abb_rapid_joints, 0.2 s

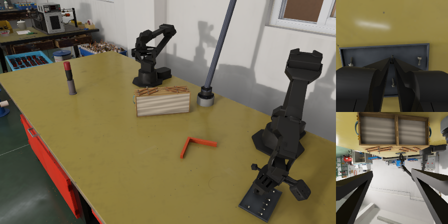R joints 12 -60 158 72 55 -88, 197 -277 222, 35 88 -32, -93 37 -2, 66. L joints -23 12 118 14 55 61, 386 564 16, 1 -21 -98, -100 -5 0, 7. Camera 1002 781 664, -58 -64 -50, -74 67 1
T_ROB_R: MoveAbsJ [12.1,-60.1,158.0,72.4,55.4,-87.8], vmax, fine, tool0;
T_ROB_R: g_MoveTo 66.0;
T_ROB_L: MoveAbsJ [-22.9,12.3,117.8,14.2,55.0,61.4], vmax, fine, tool0;
T_ROB_L: g_MoveTo 6.6;

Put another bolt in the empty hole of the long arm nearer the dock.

T_ROB_L: MoveAbsJ [-22.9,12.3,117.8,14.2,55.0,61.7], vmax, fine, tool0;
T_ROB_L: g_MoveTo 0.0;
